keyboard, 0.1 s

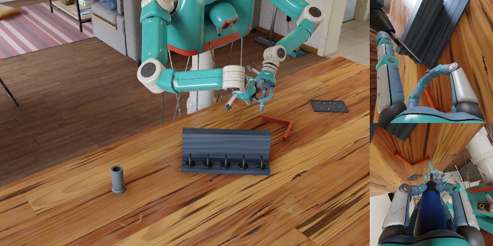R 229 711 1309, 37 61 70, -12 -71 69, 28, tips 0 -20 123, 20 0 123, 0 21 123, -22 0 122. L 284 808 1415, -36 62 -70, -89 1 46, 0, tips 0 4 110, 90 0 114, 0 -5 110, -86 0 117. Base. Camera 1702, 0 54 84, 100 0 0

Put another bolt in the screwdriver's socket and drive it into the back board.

R> d1 f3 w2 x15
